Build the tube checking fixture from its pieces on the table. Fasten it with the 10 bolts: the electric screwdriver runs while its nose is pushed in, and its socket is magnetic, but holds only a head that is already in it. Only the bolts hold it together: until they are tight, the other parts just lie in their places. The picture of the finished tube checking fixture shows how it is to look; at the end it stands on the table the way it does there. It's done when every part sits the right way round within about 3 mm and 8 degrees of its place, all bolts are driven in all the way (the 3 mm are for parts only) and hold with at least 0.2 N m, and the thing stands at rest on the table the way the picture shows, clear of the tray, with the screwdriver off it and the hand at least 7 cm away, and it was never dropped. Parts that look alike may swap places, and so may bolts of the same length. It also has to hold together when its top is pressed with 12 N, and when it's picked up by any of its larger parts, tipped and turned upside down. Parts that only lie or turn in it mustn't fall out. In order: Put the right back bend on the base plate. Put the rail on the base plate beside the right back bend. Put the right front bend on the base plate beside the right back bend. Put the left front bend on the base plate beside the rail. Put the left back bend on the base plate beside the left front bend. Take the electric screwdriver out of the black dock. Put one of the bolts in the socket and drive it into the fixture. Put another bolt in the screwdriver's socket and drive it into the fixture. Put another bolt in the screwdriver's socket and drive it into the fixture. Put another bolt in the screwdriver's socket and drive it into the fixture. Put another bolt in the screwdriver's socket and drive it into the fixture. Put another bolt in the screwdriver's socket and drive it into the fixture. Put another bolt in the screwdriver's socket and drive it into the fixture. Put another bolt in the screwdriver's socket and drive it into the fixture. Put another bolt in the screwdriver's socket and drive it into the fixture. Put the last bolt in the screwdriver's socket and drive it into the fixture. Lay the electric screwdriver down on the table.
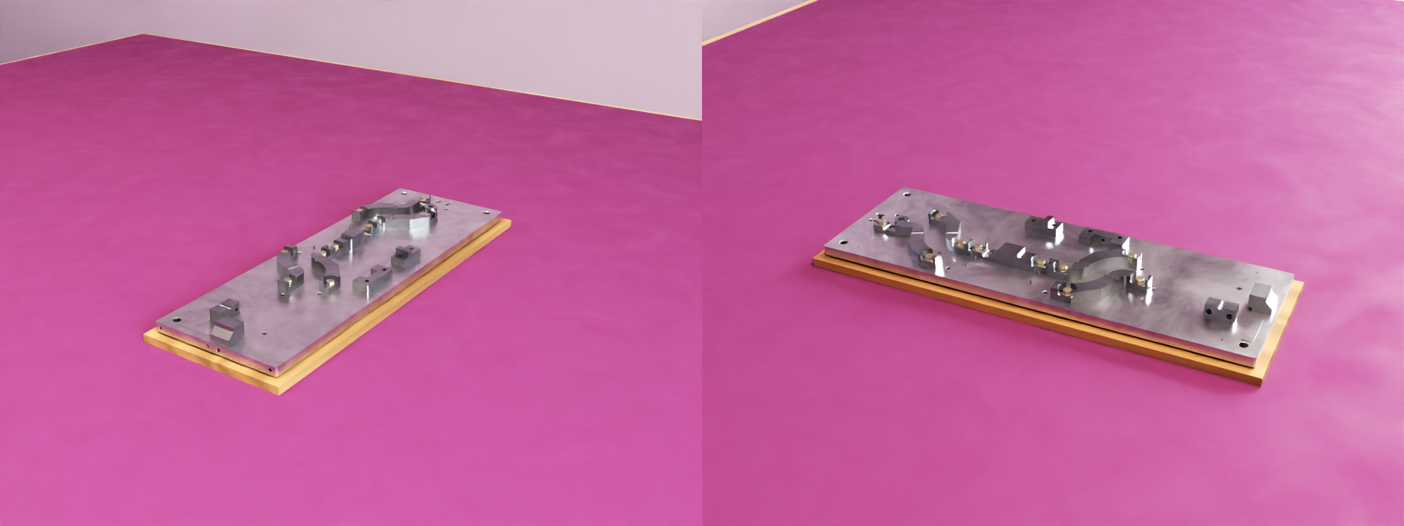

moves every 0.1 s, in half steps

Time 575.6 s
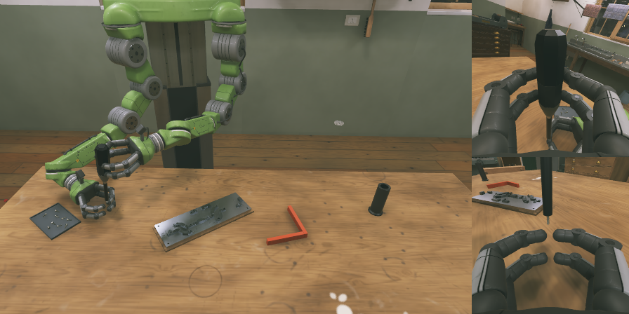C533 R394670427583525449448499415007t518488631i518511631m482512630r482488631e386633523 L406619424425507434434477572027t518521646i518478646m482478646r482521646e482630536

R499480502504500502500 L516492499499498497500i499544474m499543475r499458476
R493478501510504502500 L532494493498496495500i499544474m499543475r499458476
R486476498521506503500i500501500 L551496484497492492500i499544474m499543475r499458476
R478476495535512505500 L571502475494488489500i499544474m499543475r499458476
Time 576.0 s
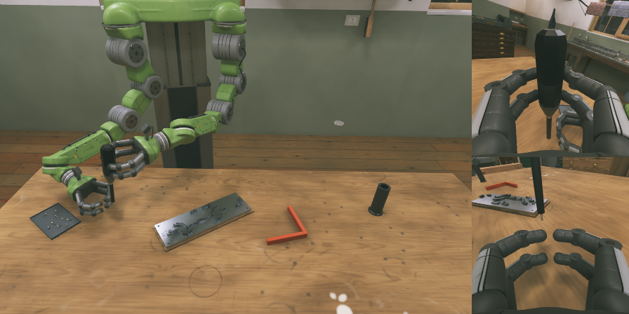C533 R392666427581530450446506416007t518488631i518511630m482512630r482488631e386631523 L412619421428509431431480569027t518521646i518478646m482478646r482521646e483630537

R470480489545518507500 L584510470493486486500i499544474m499543475r499458476
R463490485554524511500 L591512465493484486500i499544474m499543475r499458476
R456498485559530511500t500499500m500501500r500499500 L594510464493482486500i499544474m499543475r499458476
R455500484560536514500 L592512467493482486500i499544474m499543475r499458476
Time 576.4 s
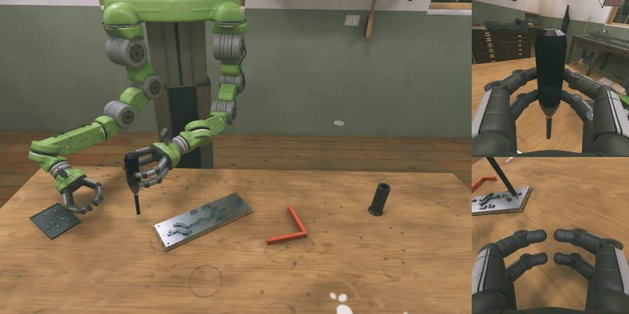C533 R384665424569555453431531434008t518488631i518512631m482512630r482488631e384625520 L432622414438513423422491562027t518521646i518478646m482478646r482521646e487630537

R454500486557540515500 L585516473492484488500i499544474m499543475r499458476
R454498486553544518500 L574520479493488490500i499544474m499543475r499458476
R456500486551546519500i500501500 L555520486494490493500i499544474m499543475r499458476
R458500485547550522500 L534520493496494494500i499544474m499543475r499458476
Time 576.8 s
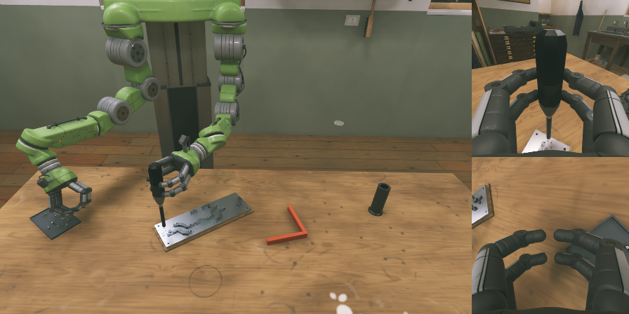C533 R372667421547580463412540475009t518487631i518512631m482513630r482487631e382618513 L447626409446514417416500554027t518521646i518478646m482478646r482521646e489632537

R457502487544554524500 L516516499497496497500i499544474m499543475r499458476
R456502486539556525500 L506512501i499544474m499543475r499458476
R458504485534556527500t500499500m500501500r500499500 L502506501i499544474m499543475r499458476
R460506486529556529500 Li499544474m499543475r499458476
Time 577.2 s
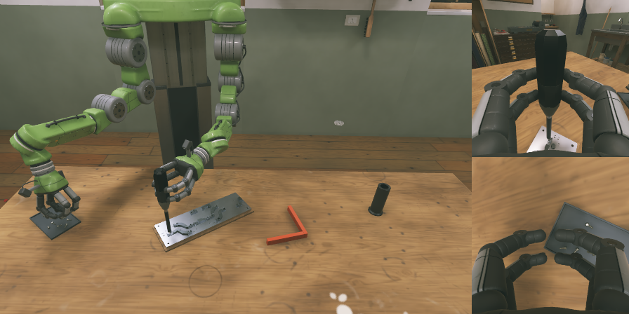C533 R362668419519595476406525523010t518487631i518513631m482513630r482487631e382612505 L449630408448514416415502553027t518521646i518478646m482478646r482521646e490633538

R464510488522552528500 Li499544474m499543475r499458476
R472516489516544523500 Li499544474m499543475r499458476
R481522494510532518500 Li499544474m499543475r499458476
R490526498505520513500 Li499544474m499543475r499458476
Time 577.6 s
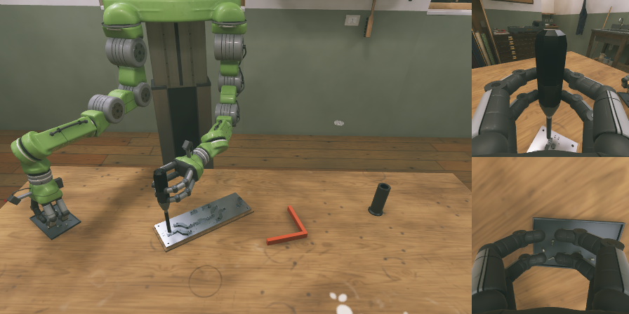C533 R355671417496599486416504555011t518486631i518513631m482514630r482486631e383610498 L449630408448514416415502553027t518521646i518478646m482478646r482521646e490633538

R496524500503510508500 Li499544474m499543475r499458476
R499518502 Li499544474m499543475r499458476
R501510503499502502500 Li499544474m499543475r499458476
R501502503 Li499544474m499543475r499458476
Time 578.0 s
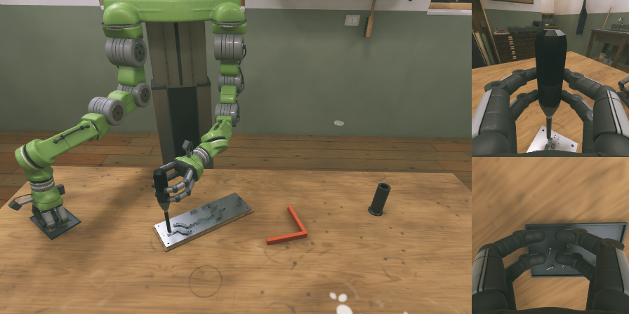C533 R354676417492599488419501559011t518486631i518513631m482514630r482486631e383611497 L449630408448514416415502553027t518521646i518478646m482478646r482521646e490633538

Li499544474m499543475r499458476
Li499544474m499543475r499458476
Li499544474m499543475r499458476
Li499544474m499543475r499458476
Li499544474m499543475r499458476
Li499544474m499543475r499458476
Li499544474m499543475r499458476
Li499544474m499543475r499458476
Li499544474m499543475r499458476
Li499544474m499543475r499458476
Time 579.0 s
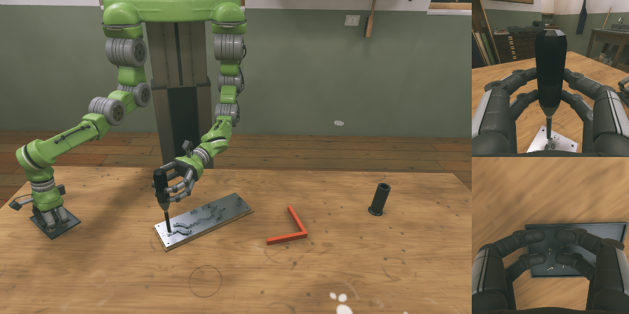C533 R354676417492599488419501559011t518486631i518513631m482514630r482486631e383612497 L449630408448514416415502553027t518521646i518478646m482478646r482521646e490633538

Li499544474m499543475r499458476
Li499544474m499543475r499458476
Li499544474m499543475r499458476
Li499544474m499543475r499458476
Li499544474m499543475r499458476
Li499544474m499543475r499458476
Li499544474m499543475r499458476
Li499544474m499543475r499458476
Li499544474m499543475r499458476
Li499544474m499543475r499458476
Li499544474m499543475r499458476
Li499544474m499543475r499458476
Li499544474m499543475r499458476
Li499544474m499543475r499458476
Li499544474m499543475r499458476
Li499544474m499543475r499458476
Li499544474m499543475r499458476
Li499544474m499543475r499458476
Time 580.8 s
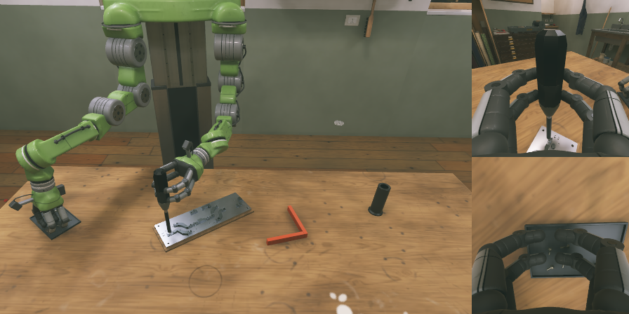C533 R354676417492599488419501559011t518486631i518513631m482514630r482486631e383612497 L449630408448514416415502553027t518521646i518478646m482478646r482521646e490633538

Li499544474m499543475r499458476
Li499544474m499543475r499458476
Li499544474m499543475r499458476
Li499544474m499543475r499458476
Li499544474m499543475r499458476
Li499544474m499543475r499458476
Li499544474m499543475r499458476
Li499544474m499543475r499458476
Li499544474m499543475r499458476
Li499544474m499543475r499458476
Li499544474m499543475r499458476
Li499544474m499543475r499458476
Li499544474m499543475r499458476
Li499544474m499543475r499458476
Li499544474m499543475r499458476
Li499544474m499543475r499458476
Li499544474m499543475r499458476
Li499544474m499543475r499458476
Li499544474m499543475r499458476
Li499544474m499543475r499458476
Li499544474m499543475r499458476
